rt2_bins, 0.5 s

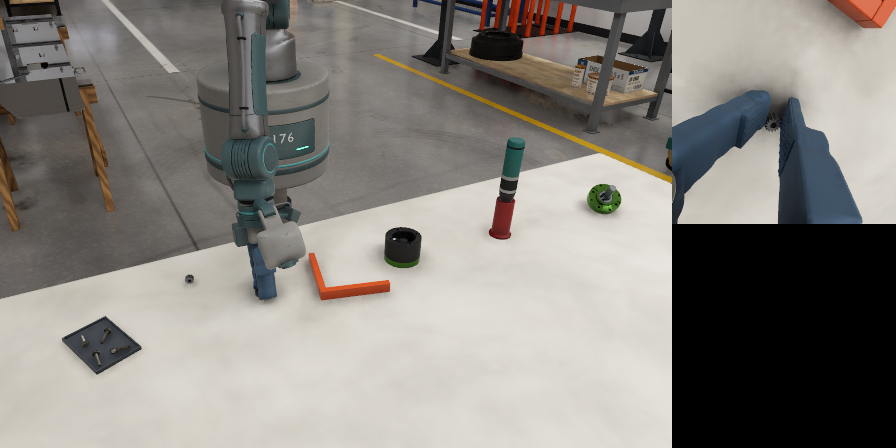R 587 -230 12, 22 -2 -97, 97 -10 22, 15. Base. Camera 1380 -499 635, -77 40 -50, 46 89 1

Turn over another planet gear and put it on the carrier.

0 128 129 138 128 128 128 230 128 128 128
